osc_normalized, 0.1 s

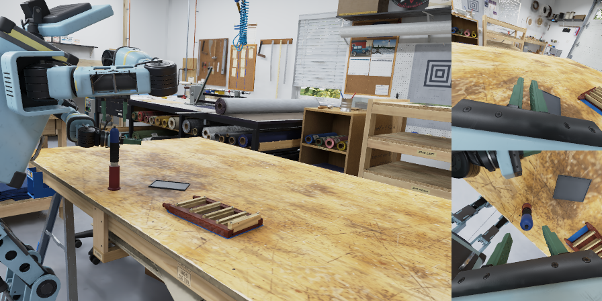R 335 -133 272, 0 0 -100, 87 -49 0, 60. L 497 -27 154, 87 -49 -7, -49 -87 2, 14. Base. Camera -308 -1434 447, 67 72 -19, 74 -67 6

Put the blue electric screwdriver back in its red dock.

done
